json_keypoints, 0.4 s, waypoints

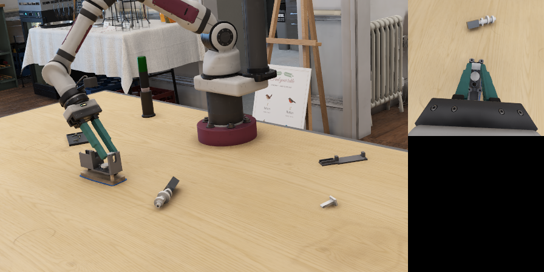R 397 3 75, -8 63 -77, 99 13 0, 20. Camera 1064 1154 505, -62 -73 -30, -74 66 -9
{"arm": {"points": [407.2, -73.1, 167.3, 377.3, 0.0, 74.7, 417.4, 5.4, 74.9]}}

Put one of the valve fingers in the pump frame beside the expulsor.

{"arm": {"points": [406.3, -69.6, 164.9, 387.3, 2.5, 70.3, 407.1, 5.2, 70.5]}}
